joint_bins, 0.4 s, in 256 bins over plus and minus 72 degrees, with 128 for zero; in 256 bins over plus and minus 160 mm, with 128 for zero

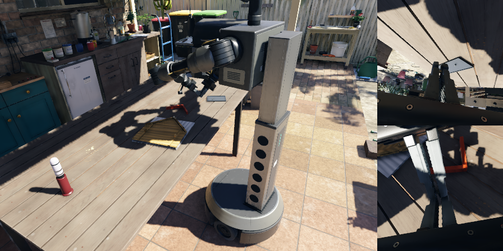R joints 68 41 -110 119 -15 -28 -108, 442 -84 101, 30 63 -72, 91 -42 1, 7. L joints 67 12 -88 84 -56 9 41, 450 -69 121, -28 -61 -74, 91 -42 1, 6. Torso joints 789. Base. Camera -474 1141 767, 56 -65 -51, -78 -63 -4

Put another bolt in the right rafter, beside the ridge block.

139 131 125 133 111 131 139 20 131 137 128 133 124 130 127 0 128 128 128 128
